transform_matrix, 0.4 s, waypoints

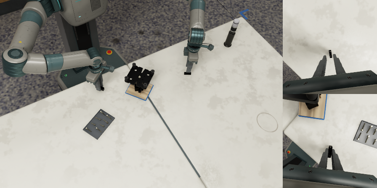R 497 -183 799, 0 0 -100, 49 -87 0, 15. L 687 286 816, -1 0 -100, 78 -62 -1, 29. Base. Camera 1322 -527 2128, -42 32 -85, 59 81 1
right matrix: 0.870 0.492 0.000 0.497 0.492 -0.870 0.000 -0.183 0.000 0.000 -1.000 0.799; gripper: 0.015
left matrix: 0.622 0.783 -0.007 0.687 0.783 -0.621 0.004 0.286 -0.002 -0.008 -1.000 0.816; gripper: 0.029
base: 0.000 0.000 0.000

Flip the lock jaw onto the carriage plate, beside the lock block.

right matrix: 0.996 0.084 0.001 0.508 0.084 -0.996 -0.001 -0.122 0.001 0.002 -1.000 0.891; gripper: 0.000
left matrix: 0.621 0.783 -0.007 0.687 0.784 -0.621 0.002 0.287 -0.003 -0.007 -1.000 0.816
